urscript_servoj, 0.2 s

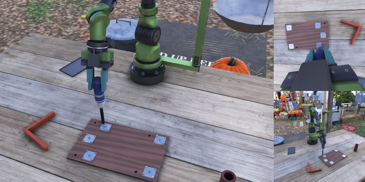R joints 12 -1 0 121 -1 49 -41, 375 -46 955, 35 6 -94, 17 -98 0, 34. Camera 966 331 1502, -72 -29 -64, -36 93 -1
servoj([0.2026, -0.0212, 0.0050, 2.1032, -0.0255, 0.8551, -0.7214])
rq_move(162)

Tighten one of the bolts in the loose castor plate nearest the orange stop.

servoj([0.2024, -0.0166, 0.0048, 2.1171, -0.0131, 0.8285, -0.7225])
rq_move(254)
